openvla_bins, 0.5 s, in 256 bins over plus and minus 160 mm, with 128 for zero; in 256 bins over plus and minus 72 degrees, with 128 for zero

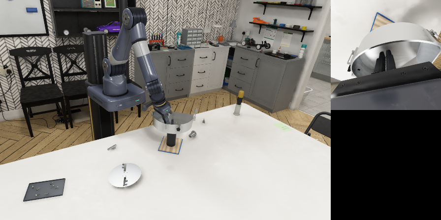R 9 68 1197, 28 80 54, -51 -35 78, 6. Base. Camera 776, 5 -88 -46

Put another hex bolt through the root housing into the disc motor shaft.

129 129 129 128 128 128 0 128 128 128
